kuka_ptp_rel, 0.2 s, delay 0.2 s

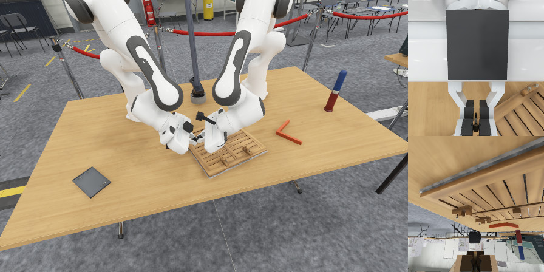R joints -21 19 44 139 96 25 -147, 505 -122 879, 19 71 -68, -97 25 0, 7. L joints 27 32 10 113 81 48 44, 512 -96 891, -21 -81 -54, -97 26 0, 6. Camera 1155 -205 1467, -74 14 -65, 23 97 -5

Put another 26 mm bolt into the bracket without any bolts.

R: PTP_REL {A1 -1.86, A2 -3.00, A3 -1.75, A4 2.44, A5 -6.41, A6 2.26, A7 1.47}
R: GRIP(8.6)
L: PTP_REL {A1 0.44, A2 -2.54, A3 -0.45, A4 3.31, A5 -2.07, A6 -0.78, A7 -0.43}
L: GRIP(0.0)
